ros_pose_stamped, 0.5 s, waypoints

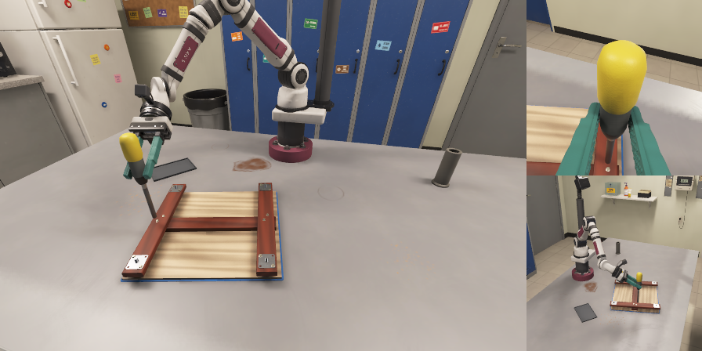R 524 -223 178, 84 22 -50, 25 -97 0, 29. Camera 867 158 434, -81 -26 -52, -29 96 -2
pose: {position: {x: 0.5241, y: -0.2226, z: 0.1776}, orientation: {x: -0.858, y: -0.110, z: -0.497, w: 0.066}}
gripper: {position: 0.0292}

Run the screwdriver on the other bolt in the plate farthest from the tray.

pose: {position: {x: 0.5184, y: -0.2252, z: 0.1669}, orientation: {x: -0.858, y: -0.110, z: -0.498, w: 0.066}}
gripper: {position: 0.0000}
